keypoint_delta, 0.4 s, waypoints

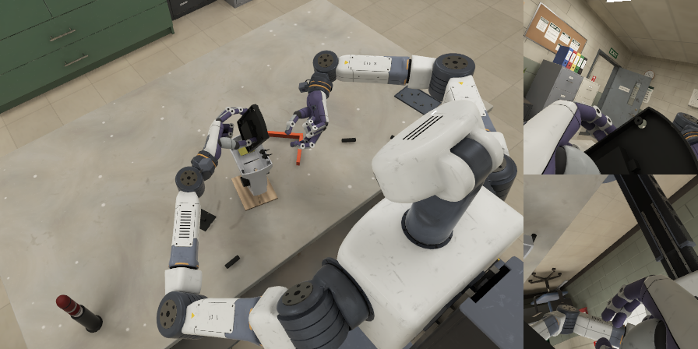R 28 838 720, -75 -7 -66, 46 66 -59, 20, tips 17 36 121, 23 71 125, 6 72 123, -10 40 63, -21 39 57. L -90 836 757, 87 21 45, 31 48 -82, 66, tips 15 -6 125, 24 -87 125, 7 -87 125, -10 -43 56, -22 -42 51. Base. Camera 1165, -5 81 58, 100 6 0

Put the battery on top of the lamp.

R476546506468474573470482524t498483504i501503501m500503502r500500502l500500502 L500503500497489511505501488t501478498i499512500m500510499r500500500l501501501 B500500500
